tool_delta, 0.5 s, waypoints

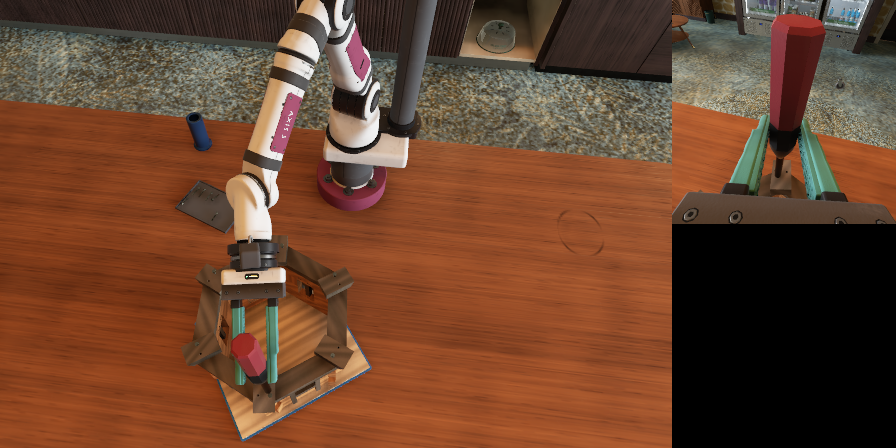R -103 627 159, 5 42 -91, -100 0 -5, 30. Camera 936, 0 85 53, 100 0 0

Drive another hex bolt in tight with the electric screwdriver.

R511500495500500500470
